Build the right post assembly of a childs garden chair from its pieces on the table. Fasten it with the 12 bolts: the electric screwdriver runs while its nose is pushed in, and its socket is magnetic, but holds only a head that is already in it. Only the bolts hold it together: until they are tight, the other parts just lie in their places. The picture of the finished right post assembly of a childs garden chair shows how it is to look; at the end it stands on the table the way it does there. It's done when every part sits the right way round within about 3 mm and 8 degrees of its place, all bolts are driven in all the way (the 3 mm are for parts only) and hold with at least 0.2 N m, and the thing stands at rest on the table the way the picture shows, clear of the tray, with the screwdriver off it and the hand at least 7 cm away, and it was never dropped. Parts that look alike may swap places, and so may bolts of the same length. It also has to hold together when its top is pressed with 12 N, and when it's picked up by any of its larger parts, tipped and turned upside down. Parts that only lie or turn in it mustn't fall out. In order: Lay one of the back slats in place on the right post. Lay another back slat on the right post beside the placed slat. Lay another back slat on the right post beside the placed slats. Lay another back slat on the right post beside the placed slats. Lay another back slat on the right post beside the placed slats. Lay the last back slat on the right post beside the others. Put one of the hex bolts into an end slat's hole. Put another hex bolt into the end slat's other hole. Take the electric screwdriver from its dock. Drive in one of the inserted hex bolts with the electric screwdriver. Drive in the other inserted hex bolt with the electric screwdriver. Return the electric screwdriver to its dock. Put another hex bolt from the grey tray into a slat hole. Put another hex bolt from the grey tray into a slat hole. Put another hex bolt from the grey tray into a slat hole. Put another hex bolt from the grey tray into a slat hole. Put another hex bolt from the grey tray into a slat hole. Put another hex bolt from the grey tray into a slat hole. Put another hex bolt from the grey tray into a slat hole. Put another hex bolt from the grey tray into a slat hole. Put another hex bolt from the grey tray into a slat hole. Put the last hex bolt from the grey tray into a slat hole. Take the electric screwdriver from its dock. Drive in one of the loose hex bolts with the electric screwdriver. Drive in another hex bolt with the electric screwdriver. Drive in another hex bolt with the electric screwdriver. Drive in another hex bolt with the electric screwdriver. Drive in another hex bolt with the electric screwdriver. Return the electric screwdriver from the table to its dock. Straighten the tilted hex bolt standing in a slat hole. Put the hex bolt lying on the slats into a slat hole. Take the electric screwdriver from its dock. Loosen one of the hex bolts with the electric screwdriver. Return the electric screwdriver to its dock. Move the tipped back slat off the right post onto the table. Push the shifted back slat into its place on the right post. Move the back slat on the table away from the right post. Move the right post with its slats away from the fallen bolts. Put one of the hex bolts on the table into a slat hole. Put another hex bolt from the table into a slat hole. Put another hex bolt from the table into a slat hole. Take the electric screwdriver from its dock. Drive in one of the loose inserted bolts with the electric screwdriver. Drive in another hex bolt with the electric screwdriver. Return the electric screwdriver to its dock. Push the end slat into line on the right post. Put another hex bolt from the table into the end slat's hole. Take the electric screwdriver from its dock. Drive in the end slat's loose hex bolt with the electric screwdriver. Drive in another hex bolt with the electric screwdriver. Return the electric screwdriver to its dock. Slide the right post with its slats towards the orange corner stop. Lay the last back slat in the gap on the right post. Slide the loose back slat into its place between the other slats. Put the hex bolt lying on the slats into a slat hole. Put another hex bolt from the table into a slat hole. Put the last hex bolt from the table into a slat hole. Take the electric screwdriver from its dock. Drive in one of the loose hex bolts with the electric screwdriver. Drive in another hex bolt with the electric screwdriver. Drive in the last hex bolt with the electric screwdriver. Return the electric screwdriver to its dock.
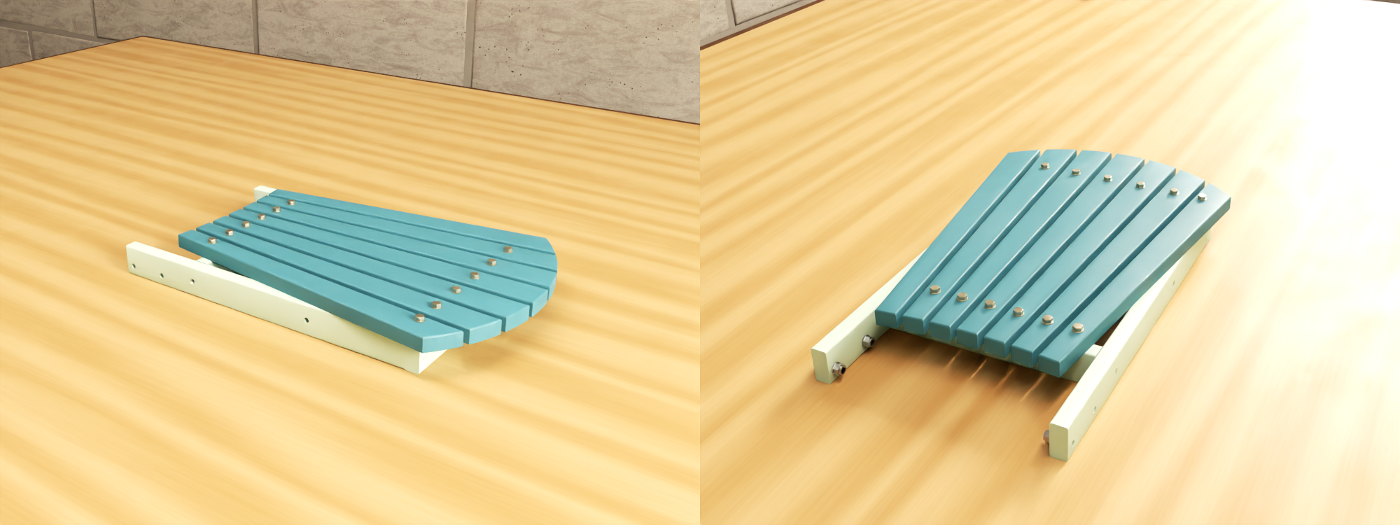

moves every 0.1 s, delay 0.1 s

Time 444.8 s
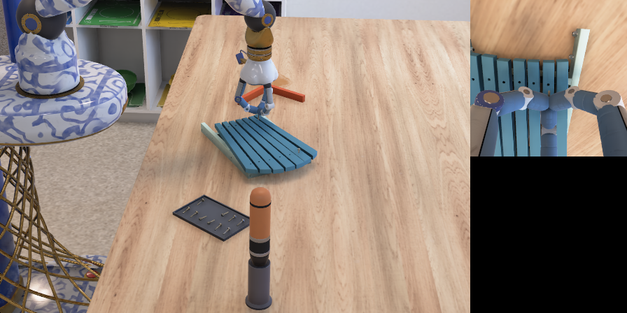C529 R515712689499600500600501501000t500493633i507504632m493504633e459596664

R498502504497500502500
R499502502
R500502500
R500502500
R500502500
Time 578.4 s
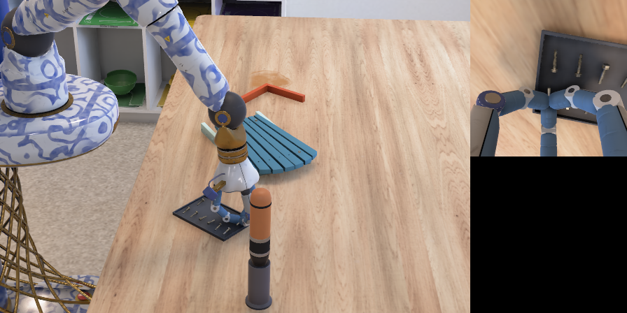C529 R504726588512599496455509589000t500492634i508504634m493504634e446602606

Rt500504497i494497495
Rt500505497i493497495m505497496
Ri493496494m506497495
Rt500505496i492496494m507496495
hold
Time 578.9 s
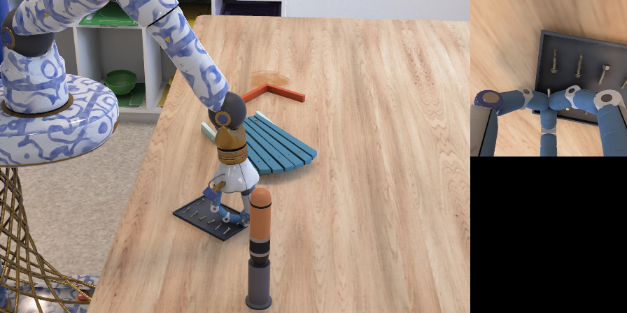C529 R504726588512599496455509589000t500492633i508504633m493504632e446602606

hold
hold
Rm506496496
hold
hold
hold
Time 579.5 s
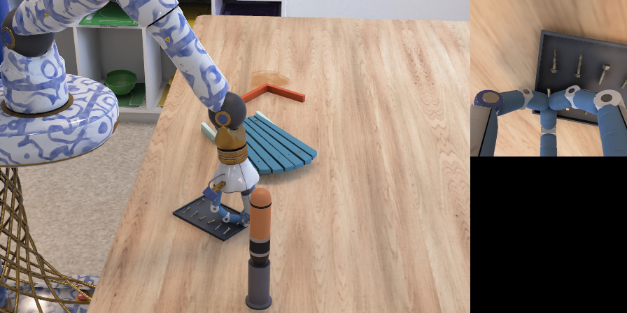C529 R504726588512599496456509589000t500492633i508504633m493504632e446602606

Rm506497496
R500499500
R500494500t500505497i493496495m505497497
R500487501
R500478502t500504497m505498497
R502470505i494497495
R505467513501501500500
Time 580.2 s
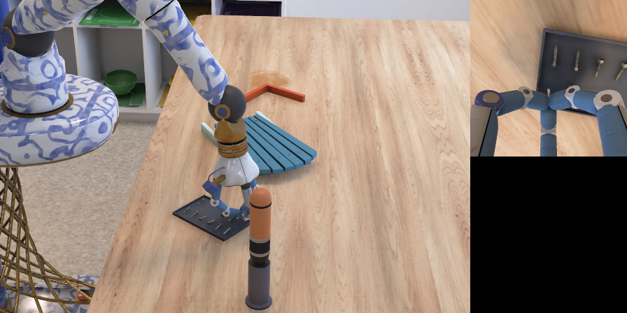C529 R504721588512599496456509589000t500492633i508504633m493504632e444599607

R509468523501503500500m504498498
R513477532501513500500
R515487539502526500500
R517495543502534499500
R518498544502536499500
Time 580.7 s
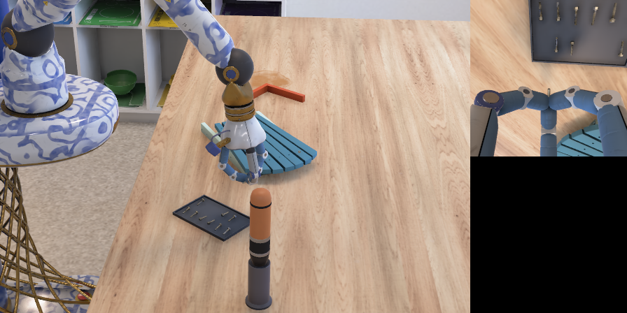C529 R508708602511599496473507596000t500492633i507504633m493504632e444590618

R518499544502536499500
R518500543502535499500
R518500543502535498500
R518500544502535498500
R517500543502535498500
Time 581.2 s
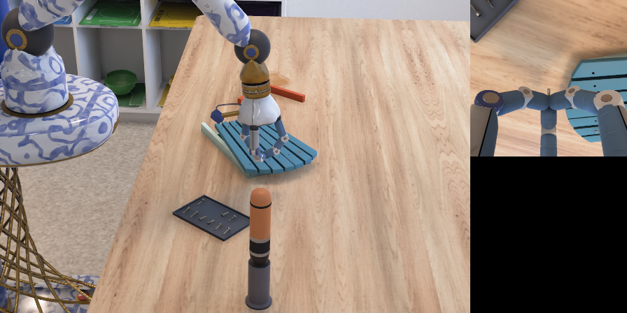C529 R517707625510599492537504593000t500492633i507504633m493504632e451590638

R517500542502536498500
R517500542501536497500
R517500543501535497500
R516499542501534497500
R516500540501534497500
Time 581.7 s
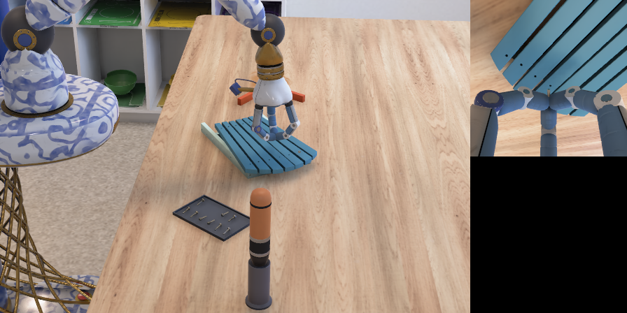C529 R525707650507599489588498547000t500492633i507504633m493504633e456595662

R515502537501531497500i494496494
R514505535501528497500
R511508528501518497500
R509512522500508498500i494496495
R506514514
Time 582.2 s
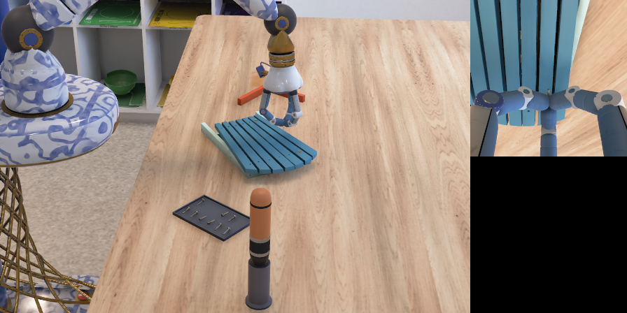C529 R531710667507599488600494503000t500492633i507504633m493504633e459604675

R504515509
R501510504e503508505
hold
hold
hold
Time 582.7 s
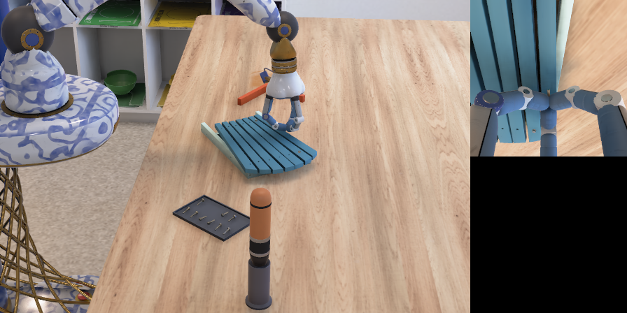C529 R532715671507599487600493503000t500492633i507504633m493504633e460607677

hold
R500500500
hold
hold
hold
Ri494496494m504499498
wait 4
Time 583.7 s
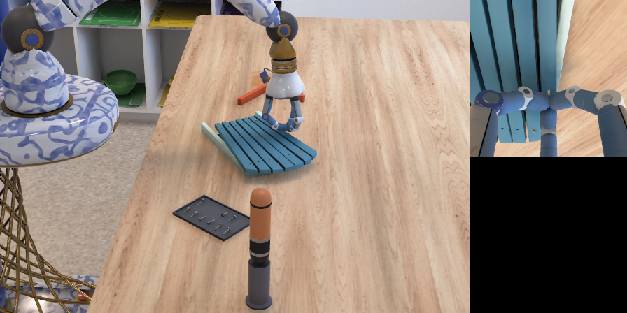C529 R532715671507599487600493503001t500492633i508504632m493504633e460607677

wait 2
R498501499
R495504498500499501500
R493506498500498501500
R494506498
R496504498
R499502499
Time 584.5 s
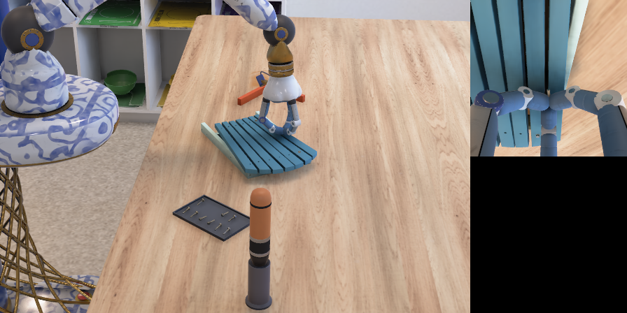C529 R530717670506599487600494505001t500492633i508504632m493504633e460607677

hold
R500501500
Rt500502499i497498497m502499499
Rt500500501i499500500m501500500
Rt500499500i501501500m499501500
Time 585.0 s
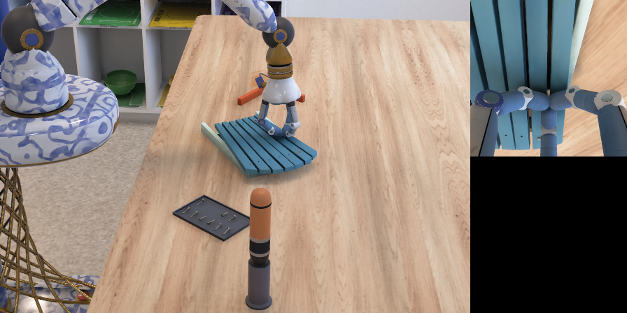C529 R530718670506599487600494504001t500492633i508504633m493504633e460607677

Rt500498500i502501500m498501500
Rt500497500i503501500m497501500
Rt500494500i504502500m496502500
hold
hold
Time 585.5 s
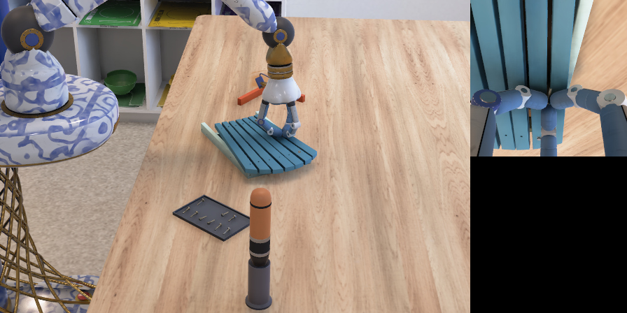C529 R530718670506599487600494504009t500487633i511506633m490506633e460607677

hold
Rm499500500
R499500500504500502500
R499500501511500505500
R500499500512500506500
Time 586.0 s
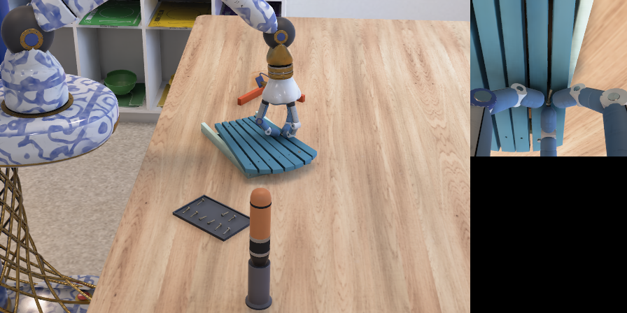C529 R529718670503600494600497504012t500486633i512507633m488507633e461607673

R500499499507500504500
hold
R500500500501500500500
hold
hold
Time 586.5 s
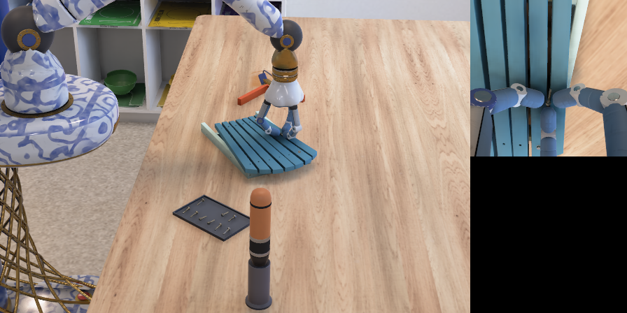C529 R529718670499600500600501504012t500485633i512507633m488507633e463608669

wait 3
R500500501
R500501501
hold
R500501500
hold
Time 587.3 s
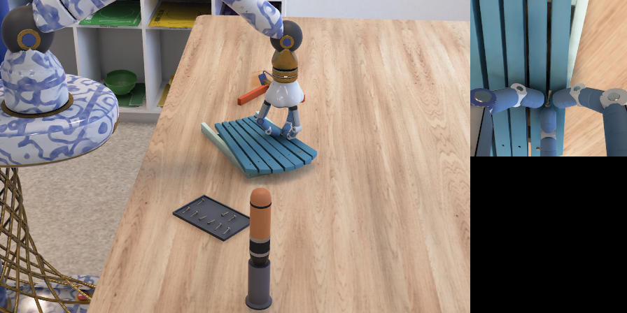C529 R529718670499600500600501504012t500485633i512507633m488507633e463608669

hold
R499501500
hold
R500501500
hold
R500500500
